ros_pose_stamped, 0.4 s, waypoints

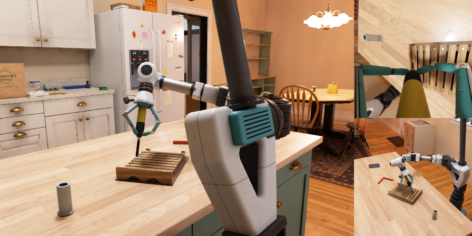R 593 -111 143, -24 38 -89, -6 -92 -38, 19, tips 0 -17 166, 15 7 166, -13 7 166. Base. Camera -253 514 446, 70 -69 -20, -70 -71 -1
pose: {position: {x: 0.5930, y: -0.1108, z: 0.1428}, orientation: {x: -0.973, y: 0.007, z: 0.124, w: 0.195}}
gripper: {position: 0.0191}
thumb: {thumb_x: 0.0000, thumb_y: -0.0167, thumb_z: 0.1657}
index: {index_x: 0.0148, index_y: 0.0073, index_z: 0.1659}
middle: {middle_x: -0.0129, middle_y: 0.0068, middle_z: 0.1657}
base: {forward: 0.0000, left: 0.0000, turn_left: 0.000}

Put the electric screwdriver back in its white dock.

pose: {position: {x: 0.5929, y: -0.1062, z: 0.1444}, orientation: {x: -0.974, y: 0.007, z: 0.122, w: 0.191}}
gripper: {position: 0.0042}
thumb: {thumb_x: 0.0000, thumb_y: 0.0053, thumb_z: 0.1506}
index: {index_x: -0.0120, index_y: -0.0098, index_z: 0.1438}
middle: {middle_x: 0.0053, middle_y: -0.0070, middle_z: 0.1507}
base: {forward: 0.0001, left: 0.0018, turn_left: 0.000}
